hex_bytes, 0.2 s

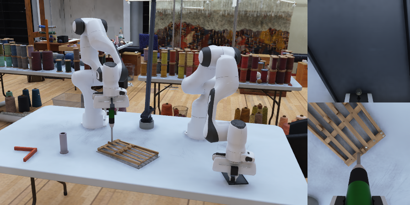R -230 599 1713, 0 100 0, -98 0 -19, 32. L 393 793 1348, 0 100 0, 98 0 -20, 2. Camera 808, 1 30 95, 100 -2 0

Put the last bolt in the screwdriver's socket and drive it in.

800800800800800800FED8028037D0800800800FFB
